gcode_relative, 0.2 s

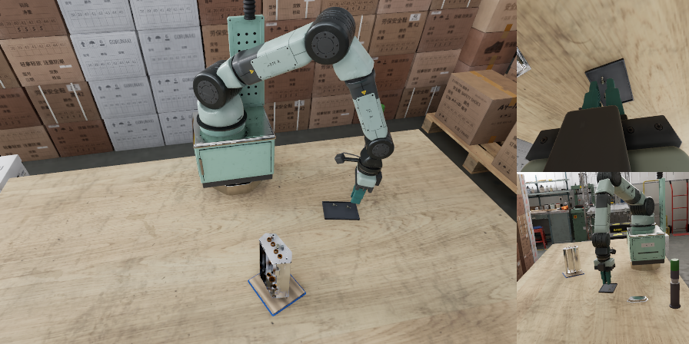R 241 367 60, -4 -9 -100, 92 -38 0, 14. Camera 904 -67 800, -75 13 -65, 18 98 -1

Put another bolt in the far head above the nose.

G91 G1 X-1.9 Y-3.9 Z-3.5 A-0.9 B0.3 C-0.3 S13.8
